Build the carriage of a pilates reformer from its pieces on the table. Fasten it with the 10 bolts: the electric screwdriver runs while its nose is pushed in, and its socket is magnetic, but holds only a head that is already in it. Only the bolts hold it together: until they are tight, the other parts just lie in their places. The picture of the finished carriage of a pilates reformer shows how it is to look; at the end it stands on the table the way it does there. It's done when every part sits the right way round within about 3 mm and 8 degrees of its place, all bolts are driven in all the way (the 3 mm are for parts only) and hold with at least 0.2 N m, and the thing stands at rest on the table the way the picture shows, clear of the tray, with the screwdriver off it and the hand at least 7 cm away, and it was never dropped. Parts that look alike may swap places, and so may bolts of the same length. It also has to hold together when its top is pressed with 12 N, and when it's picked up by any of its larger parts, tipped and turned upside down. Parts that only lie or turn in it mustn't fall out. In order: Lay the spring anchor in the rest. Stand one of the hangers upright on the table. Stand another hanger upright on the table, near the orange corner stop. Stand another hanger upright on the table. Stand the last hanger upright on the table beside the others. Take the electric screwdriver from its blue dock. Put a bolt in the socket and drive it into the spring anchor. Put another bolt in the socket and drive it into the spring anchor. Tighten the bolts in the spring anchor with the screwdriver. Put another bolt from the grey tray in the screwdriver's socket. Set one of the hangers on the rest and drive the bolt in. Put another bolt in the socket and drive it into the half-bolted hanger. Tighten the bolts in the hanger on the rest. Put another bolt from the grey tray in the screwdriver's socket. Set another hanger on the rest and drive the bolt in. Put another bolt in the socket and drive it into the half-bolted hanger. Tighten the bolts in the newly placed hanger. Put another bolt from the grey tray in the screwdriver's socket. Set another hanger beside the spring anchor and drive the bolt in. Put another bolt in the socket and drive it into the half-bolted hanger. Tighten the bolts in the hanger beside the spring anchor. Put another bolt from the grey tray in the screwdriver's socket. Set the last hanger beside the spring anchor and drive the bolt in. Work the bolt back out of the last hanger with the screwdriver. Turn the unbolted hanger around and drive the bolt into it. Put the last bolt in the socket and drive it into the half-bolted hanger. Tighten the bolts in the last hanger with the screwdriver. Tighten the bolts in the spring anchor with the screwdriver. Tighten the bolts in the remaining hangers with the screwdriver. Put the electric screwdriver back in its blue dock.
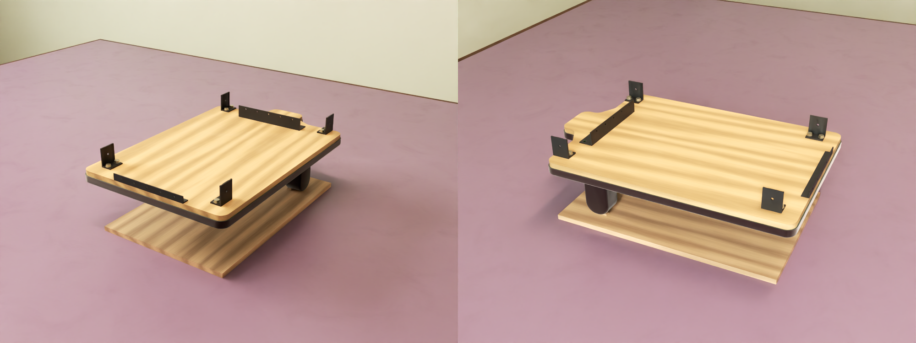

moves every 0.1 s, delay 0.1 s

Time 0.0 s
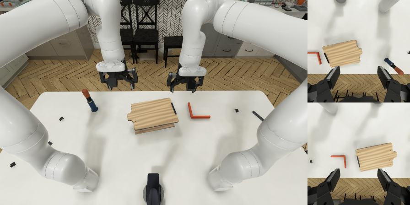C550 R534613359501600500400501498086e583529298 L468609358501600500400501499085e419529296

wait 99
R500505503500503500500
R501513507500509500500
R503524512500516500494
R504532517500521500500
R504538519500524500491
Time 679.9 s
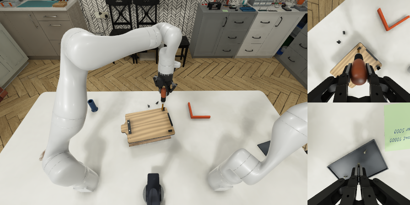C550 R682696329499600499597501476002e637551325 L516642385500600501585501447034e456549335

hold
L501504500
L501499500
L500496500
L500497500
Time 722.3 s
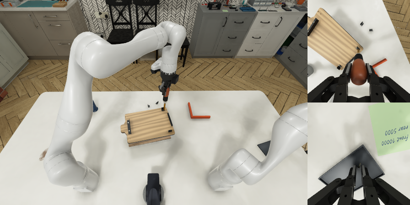C550 R687700331499600499594501465012e642556327 L518641385499600500555501583034e465550330

hold
hold
L501502500
L501506499
L501509499
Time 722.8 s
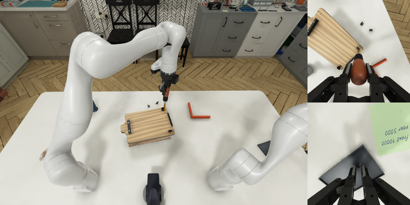C550 R687700331499600499594501465012e642556327 L518641385499600500555501583034e465550330

L500508499
L500506500
hold
L501506500
L500507500
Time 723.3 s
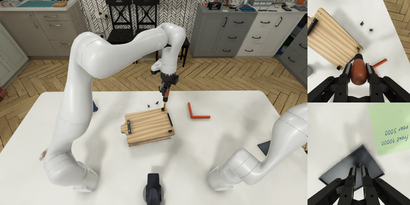C550 R687700331499600499594501465012e642556327 L518642385499600500555501583034e465550330

hold
hold
L500507500
hold
hold
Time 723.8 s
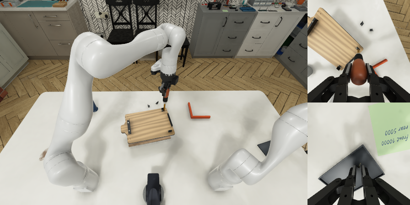C550 R687700331499600499594501465012e642556327 L518643385499600500555501583034e465550330

L500507500
L500504500
L500498500
L501494500
L501495501
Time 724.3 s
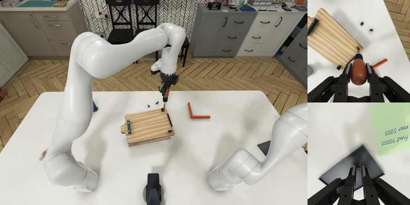C550 R687700331499600499594501465012e642556327 L518642385499600500555501583034e465550330

hold
hold
hold
hold
hold
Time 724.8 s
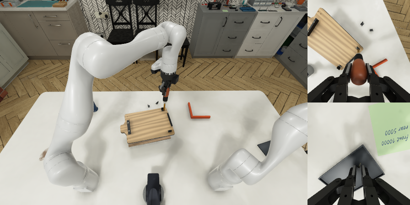C550 R687700331499600499594501465012e642556327 L518642385498600499555502583034e465551330

hold
hold
hold
hold
hold
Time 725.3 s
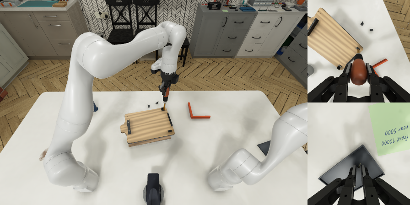C550 R687700331499600499594501465012e642556327 L518642385498600499555502583034e465551330

hold
hold
hold
hold
hold
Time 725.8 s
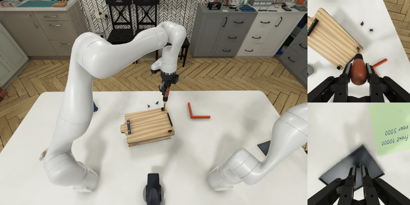C550 R687700331499600499594501465012e642556327 L518642385498600499555502583034e465551330

hold
hold
hold
hold
hold
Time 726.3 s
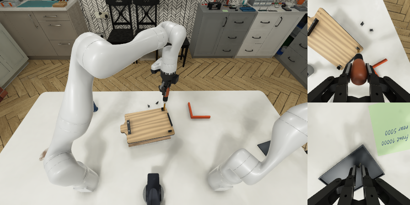C550 R687700331499600499594501465012e642556327 L518641385498600499555502583034e465551330

hold
hold
hold
hold
hold
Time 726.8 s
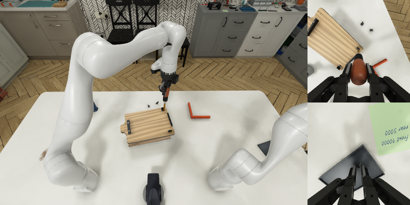C550 R687700331499600499594501465012e642556327 L518641385498600499555502583034e465551330

hold
hold
L500500500
L500504499
L499509499
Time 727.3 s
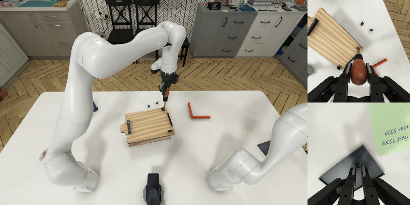C550 R687700331499600499594501465012e642556327 L518642385499600499555501583034e465550330

L499509499
L500508500
hold
L500506499
L500502499
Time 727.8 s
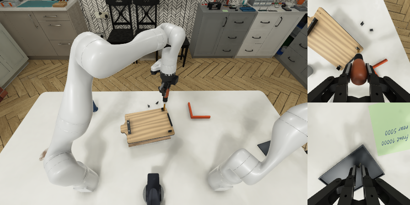C550 R687700331499600499594501465012e642556327 L518643385499600500555501583034e465550330

L500497499
L500497500
L500498500
hold
hold
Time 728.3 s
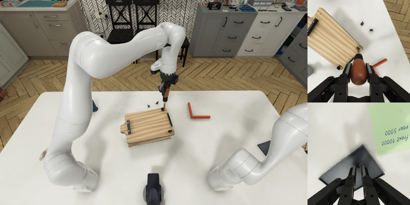C550 R687700331499600499594501465012e642556327 L518642384499600500555501583034e464550329

hold
hold
hold
hold
hold
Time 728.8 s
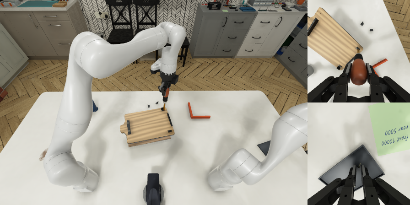C550 R687700331499600499594501465012e642556327 L518642384499600500555501583034e464550330

hold
hold
hold
hold
hold
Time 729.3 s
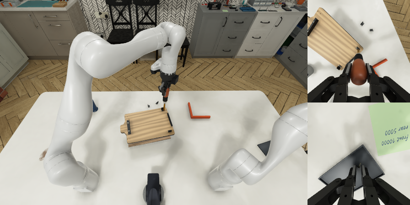C550 R687700331499600499594501465012e642556327 L518642384499600500555501583034e464550330

hold
hold
hold
hold
hold
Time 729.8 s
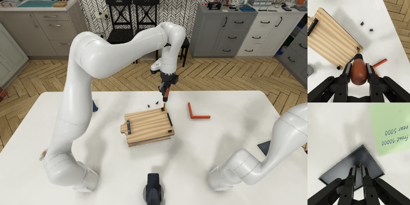C550 R687700331499600499594501465012e642556327 L518642384499600500555501583034e464550330

hold
hold
hold
hold
hold
